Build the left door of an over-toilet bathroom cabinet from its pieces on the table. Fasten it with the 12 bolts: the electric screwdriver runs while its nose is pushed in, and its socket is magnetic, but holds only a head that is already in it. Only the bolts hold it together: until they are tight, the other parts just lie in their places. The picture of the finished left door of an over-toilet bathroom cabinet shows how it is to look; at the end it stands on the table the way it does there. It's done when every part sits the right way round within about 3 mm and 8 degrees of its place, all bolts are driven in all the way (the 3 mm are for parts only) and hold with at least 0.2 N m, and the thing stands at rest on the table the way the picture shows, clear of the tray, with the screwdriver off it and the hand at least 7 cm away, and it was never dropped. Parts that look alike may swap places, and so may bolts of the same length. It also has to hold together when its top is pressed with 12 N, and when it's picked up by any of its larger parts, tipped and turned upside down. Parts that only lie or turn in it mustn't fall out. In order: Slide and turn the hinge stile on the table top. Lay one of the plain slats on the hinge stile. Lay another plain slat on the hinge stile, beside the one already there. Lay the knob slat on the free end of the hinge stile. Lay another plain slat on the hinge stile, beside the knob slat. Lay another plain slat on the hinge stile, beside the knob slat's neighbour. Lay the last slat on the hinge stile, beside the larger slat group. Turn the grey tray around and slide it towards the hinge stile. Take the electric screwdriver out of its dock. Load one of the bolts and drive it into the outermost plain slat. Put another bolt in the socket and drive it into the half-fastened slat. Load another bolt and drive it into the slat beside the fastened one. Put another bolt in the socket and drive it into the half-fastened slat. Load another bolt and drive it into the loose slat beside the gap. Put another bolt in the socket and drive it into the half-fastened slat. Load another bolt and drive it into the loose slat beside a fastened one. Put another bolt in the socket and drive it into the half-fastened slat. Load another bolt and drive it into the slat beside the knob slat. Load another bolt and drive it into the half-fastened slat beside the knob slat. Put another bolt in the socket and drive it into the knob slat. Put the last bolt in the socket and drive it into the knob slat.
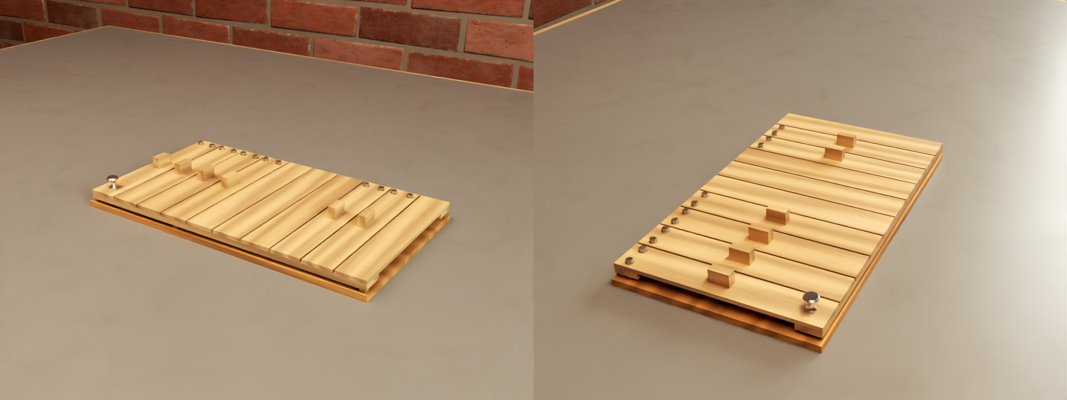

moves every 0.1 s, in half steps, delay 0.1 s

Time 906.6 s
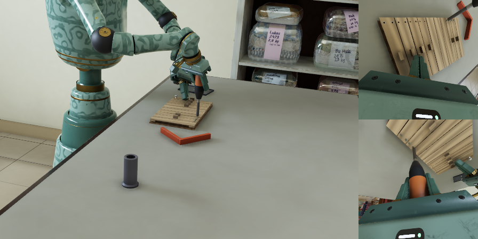C520 R533625690534588533430501571037e445579657 L520653734519575437432463437002e495585835

hold
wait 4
R501498498 L501512496
R502486501 L499504497
R503472509503500502500 L499494497
R505470532509500508500 L498480499
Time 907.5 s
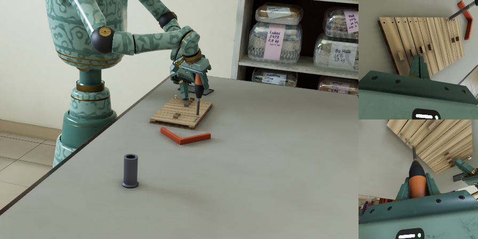C520 R534624690534588533430500571037e445578657 L520653734518576437432464436002e495585835

R505476558515500514500 L497466505501500498500
R507482584520500520500 L497466522502500494500
R511484596524502525500 L499472538505500489500
R514484602526502526500 L499486552506498483500
R516484604526502526500 L499498564509498479500
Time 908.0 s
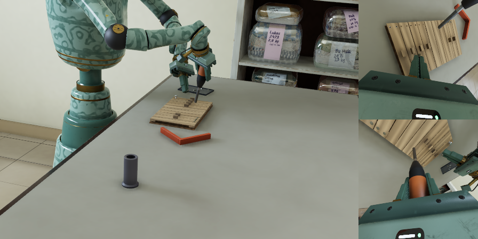C520 R537618712517585550433472569037e458575667 L520646741525576440430471435002e495583843

R513484604526502526500 L498504568510498478500
R512482603526502526500 L498506568510498478500
R513484601527502525500 L498506561507498478500
R512488599525502524500 L499506557509498479500
R507498588522502521500 L499504549506498483500
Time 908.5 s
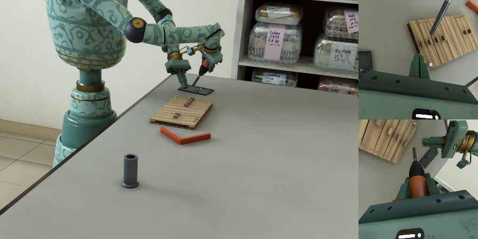C520 R541615739498572570445441559037e472571686 L521647758541574446427491432002e487583857

R501504572516502515500 L499502542504498486500
R492512549509500508500 L497500534505498489500
R484516528 L496500528504498491500
R488512511 L496500517
R493504503 L498500506501500498500
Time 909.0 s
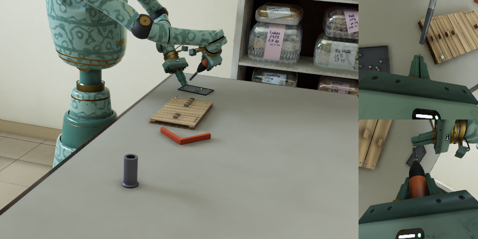C520 R539618752493566575450433554037e474571695 L520647767548572449427500431002e483583862

L500500500
R498500499502500501500
hold
hold
R500496500
